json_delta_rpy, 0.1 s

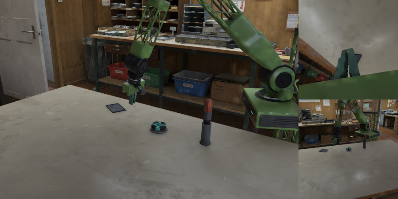R 779 83 71, 16 -24 -96, 56 82 -11, 6. Base. Camera 509 1395 599, 13 -93 -35, -99 -14 0

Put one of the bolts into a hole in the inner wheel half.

{"arm": {"position": {"x": -7.8, "y": 7.5, "z": 0.7}, "rotation": {"roll": 1.4, "pitch": 2.1, "yaw": 0.5}, "grip": 0.00}}
